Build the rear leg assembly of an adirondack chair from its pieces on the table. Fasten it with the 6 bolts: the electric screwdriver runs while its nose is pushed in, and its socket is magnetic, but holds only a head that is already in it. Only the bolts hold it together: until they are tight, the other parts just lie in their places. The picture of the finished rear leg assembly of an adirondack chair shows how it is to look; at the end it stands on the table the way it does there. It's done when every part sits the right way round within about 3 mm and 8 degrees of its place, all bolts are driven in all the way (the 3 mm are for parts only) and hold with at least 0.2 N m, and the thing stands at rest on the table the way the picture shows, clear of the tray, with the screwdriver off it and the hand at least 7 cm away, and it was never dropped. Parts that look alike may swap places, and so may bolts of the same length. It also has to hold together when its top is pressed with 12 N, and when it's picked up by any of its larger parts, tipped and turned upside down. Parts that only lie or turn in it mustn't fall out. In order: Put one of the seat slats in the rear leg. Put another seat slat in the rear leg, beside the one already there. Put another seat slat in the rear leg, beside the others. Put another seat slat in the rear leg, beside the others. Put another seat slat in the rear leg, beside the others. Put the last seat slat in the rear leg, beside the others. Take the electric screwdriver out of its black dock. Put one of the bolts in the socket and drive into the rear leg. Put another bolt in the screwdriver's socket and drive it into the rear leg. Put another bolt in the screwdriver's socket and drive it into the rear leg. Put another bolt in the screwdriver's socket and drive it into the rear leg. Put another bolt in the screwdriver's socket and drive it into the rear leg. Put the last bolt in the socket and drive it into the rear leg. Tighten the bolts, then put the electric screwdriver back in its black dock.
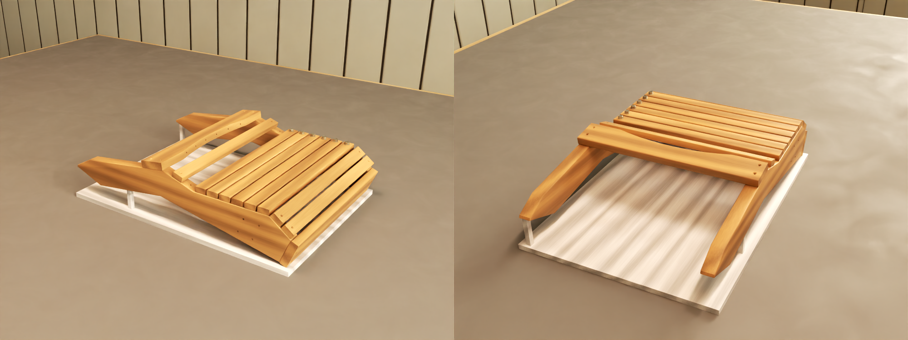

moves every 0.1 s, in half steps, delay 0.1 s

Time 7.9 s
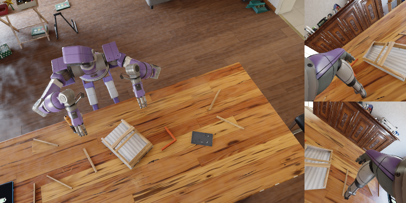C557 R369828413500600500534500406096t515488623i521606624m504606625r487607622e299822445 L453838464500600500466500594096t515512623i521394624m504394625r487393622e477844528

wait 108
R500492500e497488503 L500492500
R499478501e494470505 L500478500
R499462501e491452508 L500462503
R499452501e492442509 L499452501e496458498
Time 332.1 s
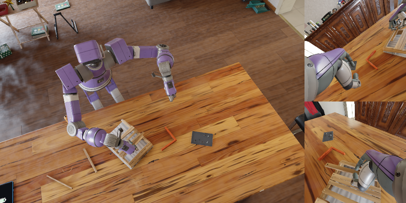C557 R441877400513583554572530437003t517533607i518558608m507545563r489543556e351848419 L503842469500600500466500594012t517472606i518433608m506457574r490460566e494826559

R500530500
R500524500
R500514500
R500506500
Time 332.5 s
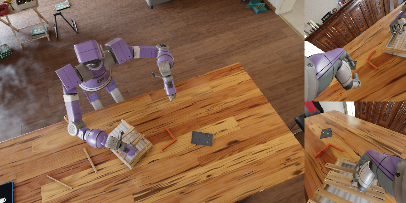C557 R441884400513583554572530437003t517533607i518558608m507545563r489543556e351850421 L503842469500600500466500594012t517472606i518433608m506457574r490460566e494826559

hold
hold
hold
hold
hold
hold
hold
hold
Ri501494497
hold
hold
hold
hold
Rt500503498i501495497
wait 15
R500506500500502500500
R500516497500506500500
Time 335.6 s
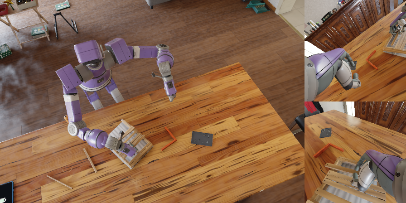C557 R441885400513583554572530437003t517533607i518558608m507545563r489543556e350851422 L503842469500600500466500594012t517472606i518433608m506457574r490460566e494826559

R501524499500508500500
R501524499
R500518500
hold
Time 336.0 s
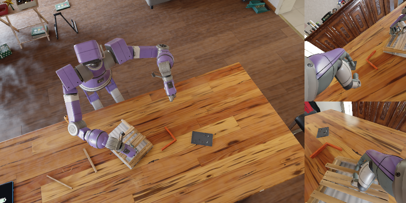C557 R441890400515583553569530434003t517533607i518558608m507545563r489543556e350852423 L503842469500600500466500594012t517472606i518433608m506457574r490460566e494826559

hold
hold
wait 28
R500502500
R500504500501500499500
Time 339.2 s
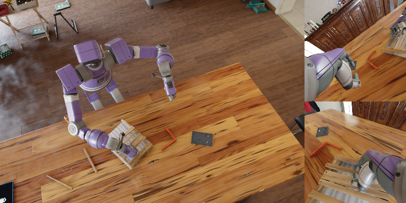C557 R441890400515583553569530434003t517533607i518558608m507545563r489543556e350853423 L503842469500600500466500594012t517472606i518433608m506457574r490460566e494826559

R501508501
R501508501
R499508501
R499508501501502501500
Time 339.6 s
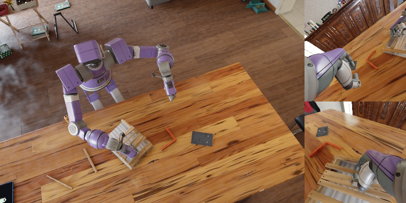C557 R442892400516583554569530434003t517533607i518558608m507545563r489543556e350853423 L503842469500600500466500594012t517472606i518433608m506457574r490460566e494826559

R500508500
R501506499
R500504497
R500504500
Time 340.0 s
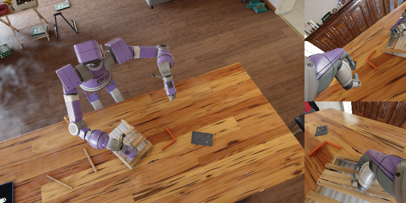C557 R442893400516582554569530434003t517533607i518558608m507545563r489543556e350853424 L503842469500600500466500594012t517472606i518433608m506457574r490460566e494826559

R500500500
hold
hold
hold
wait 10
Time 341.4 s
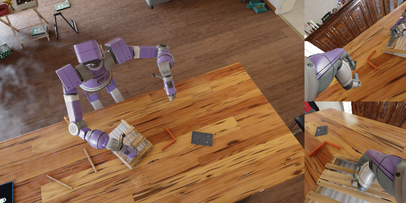C557 R442893400516583554569530434003t517533607i518558608m507545563r489543556e350853424 L503842469500600500466500594012t517472606i518433608m506457574r490460566e494826559

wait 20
Rt500502499i501497498
Rt500501500i500499500
Rt500499500i500501500
Rt500498500i500502500
Rt500497500i500503500
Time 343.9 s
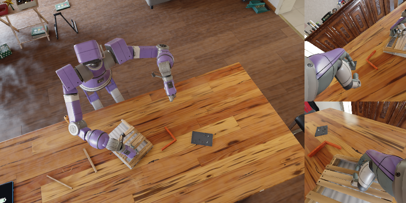C557 R442893400516583554569530434004t517532607i518558608m507545563r489543556e350853424 L503842469500600500466500594012t517472606i518433608m506457574r490460566e494826559

Rt500497500i499504500
Ri499505500m500500501r500500501
Ri499506500
Ri499506501
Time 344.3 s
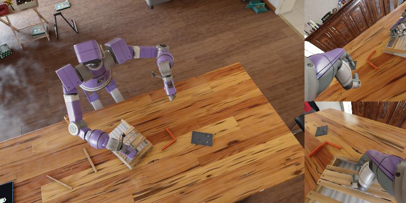C557 R442893400516583554569530434008t517530607i518560607m507545564r489543556e350853424 L503842469500600500466500594012t517472606i518433608m506457574r490460566e494826559

Ri499506501
Ri499506502
Ri499506502
Ri499507502
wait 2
Ri498507502
hold
Ri498507502
hold
Ri498507502
R500500494i498508502
R499492490
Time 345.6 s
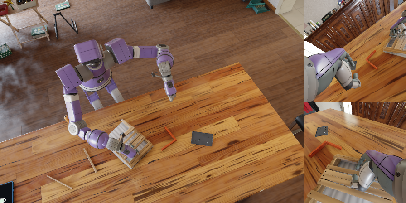C557 R441892400516583554569530434009t517530607i518563608m507545564r489543557e350853424 L503842469500600500466500594012t517472606i518433608m506457574r490460566e494826559

R503482479500498500500t500498500i498511502m500499504r500498504
R515472465494496500500i498509501m500499507r500499505
R528462456487494501500i499505500m500499507r500499505
R535456452484494501500i501496499m500500506r501499505
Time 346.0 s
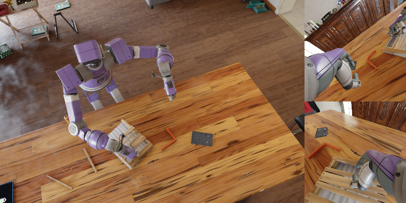C557 R442889396516584553570528434015t517528607i516573610m507544568r489541560e352851422 L503842469500600500466500594012t517472606i518433608m506457574r490460566e494826559

R529462461484494501500i501493499r501499504
R515480478i501494499r501499503
R505496493m500500501r500500502
Ri500499499
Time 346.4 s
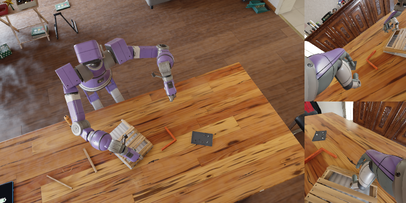C557 R448882388513588545572523435013t517527607i517568609m507544573r490540565e359845419 L503842469500600500466500594012t517472606i518433608m506457574r490460566e494826559

hold
hold
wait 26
R494500500499500499500
R468506491497500497500
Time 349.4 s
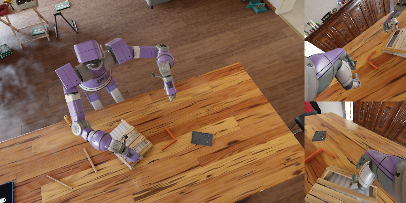C557 R448882388514588545572522434013t517528607i517567608m507543574r490541566e359845419 L503842469500600500466500594012t517472606i518433608m506457574r490460566e494826559

R436514482495500494500
R419518478493502493500
R416518478493502493500
R425518481493500493500
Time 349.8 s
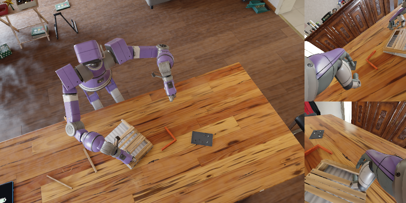C557 R435885384518589541572516433013t517528607i517567608m507543574r490541566e348848420 L503842469500600500466500594012t517472606i518433608m506457574r490460566e494826559

R433520482495500494500
R458522489
R483520496499500499500
R497514500
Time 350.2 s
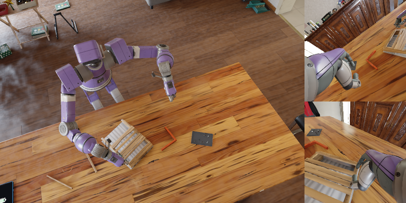C557 R424889382521590538573512432013t517528607i517567608m507543574r490541566e335851422 L503842469500600500466500594012t517472606i518433608m506457574r490460566e494826559

R501506499
hold
hold
hold
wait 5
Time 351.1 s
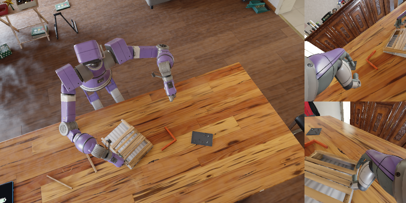C557 R424890381521590538573512432013t517528607i517567608m507543574r490541566e336851422 L503842469500600500466500594012t517472606i518433608m506457574r490460566e494826559

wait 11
R499502501
R499504501
R499508501
R500510500
R500508500
